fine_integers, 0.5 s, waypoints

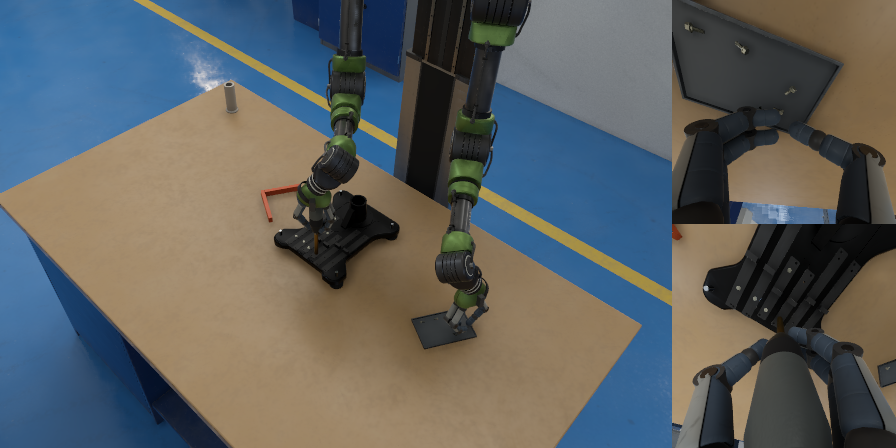R 482 35 151, -6 2 -100, -63 77 6, 19, tips 0 -23 144, 12 13 146, -12 13 147. L 384 482 20, 15 13 -98, -95 30 -11, 8, tips 0 13 129, 12 -12 131, -12 -12 131. Base. Camera 1298 857 1330, -52 -48 -71, -69 72 2
48198,3455,15131,10438,-29100,-648,1895,0,-2286,14425,1152,1310,14575,-1151,1329,14651,38445,48219,2017,-17471,23624,240,842,0,1334,12920,1152,-1229,13059,-1151,-1207,13052,0,0,0

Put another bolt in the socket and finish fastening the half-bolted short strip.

48851,3957,18504,10450,-29110,-704,402,0,-2,13525,1152,-382,13783,-1151,-750,13668,38454,48229,1993,-17476,23626,243,854,0,1342,12915,1152,-1212,13049,-1152,-1231,13033,2,5,1
